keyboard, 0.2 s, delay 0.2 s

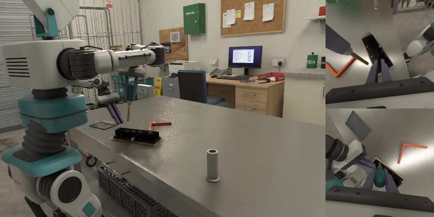R -194 268 1323, -16 98 -11, 99 17 2, 30. L -255 385 1286, 45 75 -48, -73 0 -68, 12. Base. Camera 472, -1 25 97, 100 6 0

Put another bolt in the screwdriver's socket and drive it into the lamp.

R> a2 r2 w2 e16 j3 x30 L> a18 r1 w24 i3 q11 j4
